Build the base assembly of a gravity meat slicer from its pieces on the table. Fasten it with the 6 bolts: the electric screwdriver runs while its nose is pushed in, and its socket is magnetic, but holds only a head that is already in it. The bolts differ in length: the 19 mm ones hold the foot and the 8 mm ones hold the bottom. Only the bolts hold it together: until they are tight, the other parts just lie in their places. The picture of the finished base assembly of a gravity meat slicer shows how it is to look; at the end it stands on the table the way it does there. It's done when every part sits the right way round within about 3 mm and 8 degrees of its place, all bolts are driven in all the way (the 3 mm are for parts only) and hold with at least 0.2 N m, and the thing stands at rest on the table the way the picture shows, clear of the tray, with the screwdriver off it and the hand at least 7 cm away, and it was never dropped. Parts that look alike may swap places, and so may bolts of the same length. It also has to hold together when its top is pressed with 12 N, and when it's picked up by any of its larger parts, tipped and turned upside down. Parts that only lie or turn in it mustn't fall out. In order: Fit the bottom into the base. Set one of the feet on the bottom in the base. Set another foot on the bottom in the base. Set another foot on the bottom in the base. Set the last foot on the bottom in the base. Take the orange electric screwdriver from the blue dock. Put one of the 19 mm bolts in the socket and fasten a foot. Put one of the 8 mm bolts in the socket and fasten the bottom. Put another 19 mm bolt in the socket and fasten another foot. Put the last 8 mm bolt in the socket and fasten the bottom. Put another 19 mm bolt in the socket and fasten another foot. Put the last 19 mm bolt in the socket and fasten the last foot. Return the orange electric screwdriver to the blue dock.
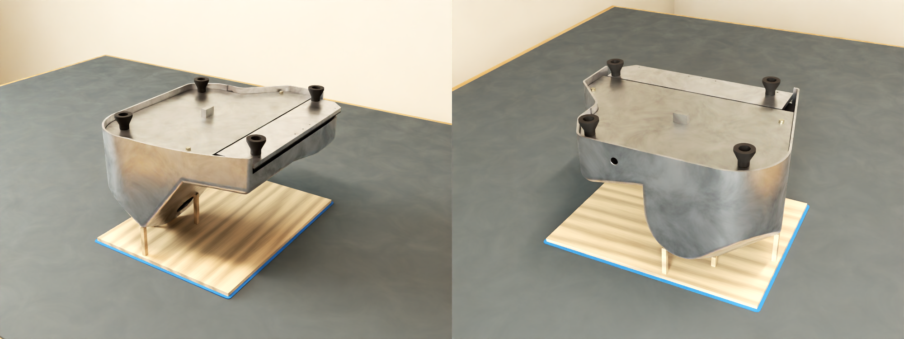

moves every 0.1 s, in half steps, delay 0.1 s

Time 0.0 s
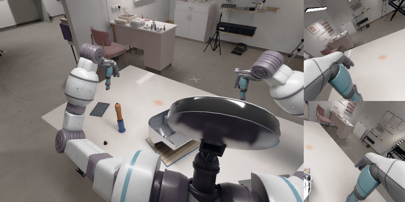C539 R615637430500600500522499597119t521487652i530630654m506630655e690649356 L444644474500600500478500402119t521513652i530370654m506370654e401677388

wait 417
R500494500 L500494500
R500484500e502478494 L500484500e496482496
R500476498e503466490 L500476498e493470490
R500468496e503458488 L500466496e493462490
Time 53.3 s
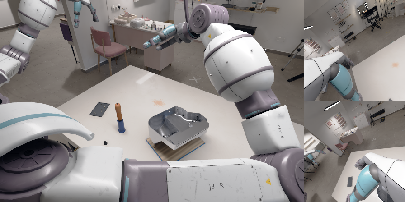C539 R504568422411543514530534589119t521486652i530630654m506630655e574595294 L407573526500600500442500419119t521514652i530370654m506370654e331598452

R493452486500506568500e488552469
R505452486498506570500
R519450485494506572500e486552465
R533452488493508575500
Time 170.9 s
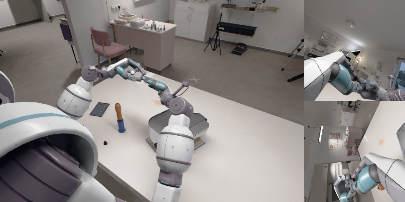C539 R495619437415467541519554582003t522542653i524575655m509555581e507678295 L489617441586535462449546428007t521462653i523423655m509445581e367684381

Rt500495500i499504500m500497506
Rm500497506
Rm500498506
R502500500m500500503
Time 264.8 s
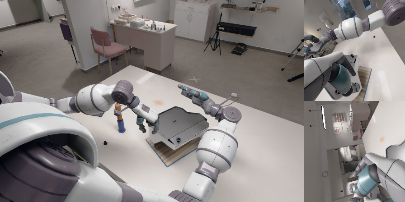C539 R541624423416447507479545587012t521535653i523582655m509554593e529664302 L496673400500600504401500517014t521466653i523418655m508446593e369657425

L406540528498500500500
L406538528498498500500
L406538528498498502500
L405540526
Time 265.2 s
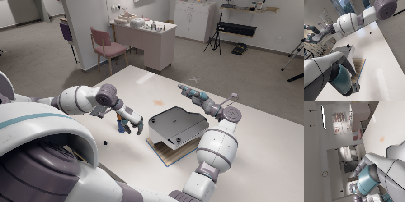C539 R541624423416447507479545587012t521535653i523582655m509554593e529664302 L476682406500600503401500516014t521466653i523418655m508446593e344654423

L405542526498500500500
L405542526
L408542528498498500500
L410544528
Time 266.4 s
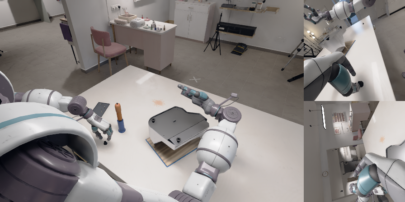C539 R541624423416447507479545587012t521535653i523582655m509554593e529664302 L431709419500600501401500515014t521466653i523418655m508446593e296628415

L500512500
hold
hold
hold
hold
L500500500
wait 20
L500504500
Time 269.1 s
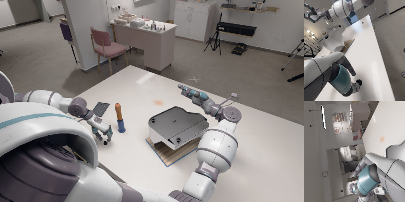C539 R541624423416447507479545587012t521535653i523582655m509554593e529664302 L431711419500600501401500515014t521466653i523418655m508446593e296629415

L500510500498498500500
L500516500
L500522500
L498520500
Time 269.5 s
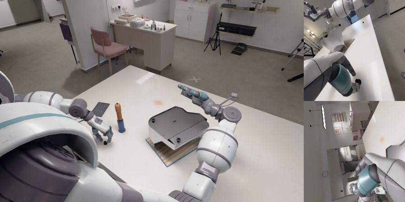C539 R541624423416447507479545587012t521535653i523582655m509554593e529664302 L431714419500600500401500514014t521466653i523418655m508446593e297630414

L498516500
L500508500
hold
Lt500499500i500501500
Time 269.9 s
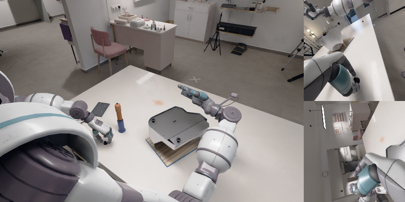C539 R541624423416447507479545587012t521535653i523582655m509554593e529664302 L431717419500600500401500514014t521466653i523418655m508446593e297631414

Lt500496500i500505500
Lt500495500
Lt500495500i501506500
Lt500496500i501506500
Lt500496500i501506500
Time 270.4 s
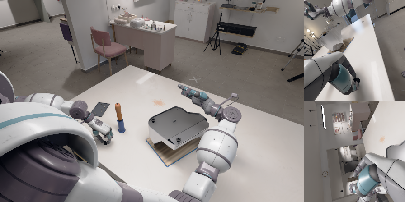C539 R541624423416447507479545587012t521535653i523582655m509554593e529664302 L431717419500600500401500514006t522461653i524424655m508446593e297631414

Lt499496500i500506500
Lt499496500i500506500
Lt500499499i500503499
Lt501495498i501505497m500500497
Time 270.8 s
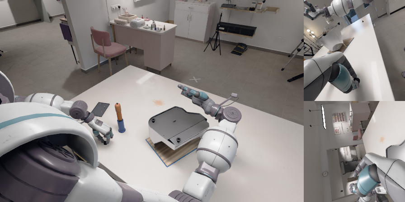C539 R541624423416447507479545587012t521535653i523582655m509554593e529664302 L431717419500600500401500514001t521458654i524429656m508446593e297631414

Lt501494498i501505497m500501496
Lt501493498i501506498
Lm500500496
Lt501494499m501500496
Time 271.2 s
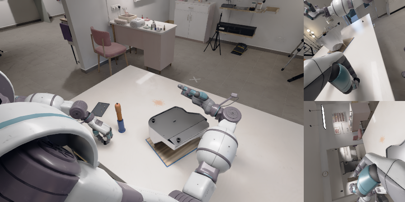C539 R541624423416447507479545587012t521535653i523582655m509554593e529664302 L431717419500600500401500514000t521458653i524429655m508446589e297631414

Lm501500496
Lm500500496
Lm500500496
hold
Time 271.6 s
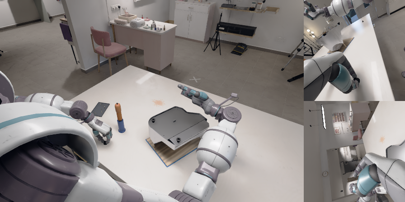C539 R541624423416447507479545587012t521535653i523582655m509554593e529664302 L431717419500600500401500514000t521458653i524429655m509446584e297631414

Lm500499498
Lm500499498
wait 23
Lt502494499
hold
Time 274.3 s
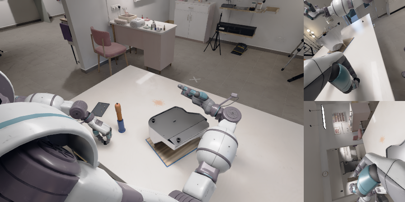C539 R541624423416447507479545587012t521535653i523582655m509554593e529664302 L431717419500600500401500514000t521458653i524429655m509445581e297631414

hold
Lt501494498
hold
hold
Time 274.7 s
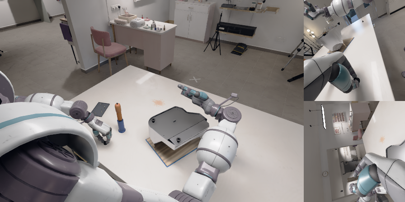C539 R541624423416447507479545587012t521535653i523582655m509554593e529664302 L431717419500600500401500514000t522457653i524429655m509445581e297631414

hold
hold
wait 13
L500498500
L500492500
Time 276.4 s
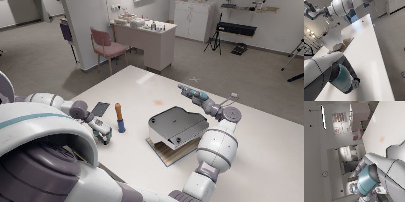C539 R541624423416447507479545587012t521535653i523582655m509554593e529664302 L431717419500600500401500514000t522457653i524429655m509445581e297631414

L502484500
L504476500
L510466499498500498500
L518454501498500496500
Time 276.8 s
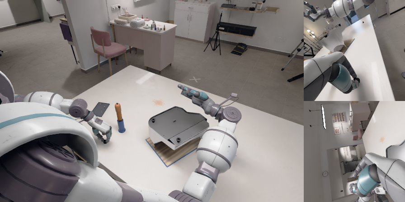C539 R541624423416447507479545587012t521535653i523582655m509554593e529664302 L431713419500600500401500514000t522457653i524429655m509445581e297630414

L530444502498498492500
L538436502497498488500
L546430501495496486500
L556424503495496484500
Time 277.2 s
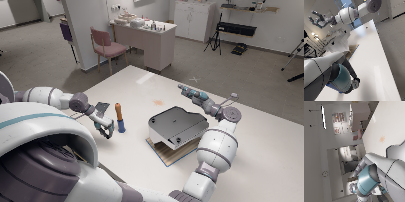C539 R541624423416447507479545587012t521535653i523582655m509554593e529664302 L437702419505600498401506513000t522457653i524429655m509445581e298629416

L564424502495496482500
L566424502495496480500
L564424502495496480500
L562424500495496480500
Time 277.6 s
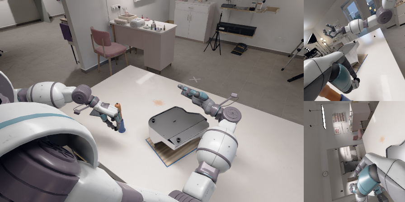C539 R541624423416447507479545587012t521535653i523582655m509554593e529664302 L453683419520598495403520509000t522457653i524429655m509445581e303632419

R498498498500502500500t500495500i499504500 L562422500495496480500
R496498494504504500500 L562420498495496478500
R493498490508506500500 L562420496495496476500
R489496489510508499500t500498500 L562420496495496476500
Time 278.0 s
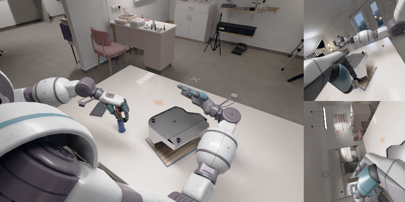C539 R540623423416447508480544587017t521532653i523585655m509554593e528665301 L465668419532594492406533506000t522457653i524429655m509445581e311637421

R487494487512512499500i500501500 L560420496495496478500
R485494485514512501500 L560418496497494478500
R483492483516512501500 L560418496497494476500
R481490481518514501500 L560418494495496476500
